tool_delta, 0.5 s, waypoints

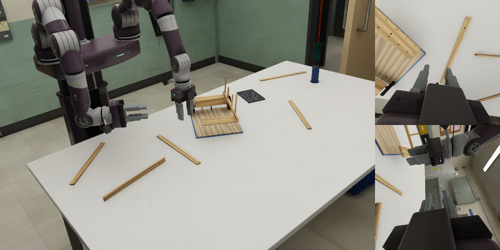R -209 574 1216, 100 0 5, 0 -100 0, 28. L -60 656 1330, 0 100 -1, -75 0 -66, 42. Base. Camera 794, -4 47 88, 100 8 0

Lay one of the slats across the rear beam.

R500500500500500500500 L499500500500500500500 B510481438
